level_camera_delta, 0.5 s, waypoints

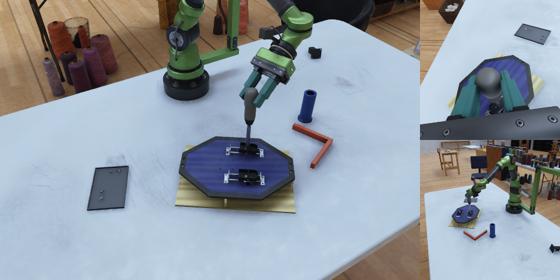R 99 531 722, -56 59 -59, -72 1 70, 34. Camera 768, -1 68 73, 100 1 0

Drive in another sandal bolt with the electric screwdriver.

R499502498501500500490
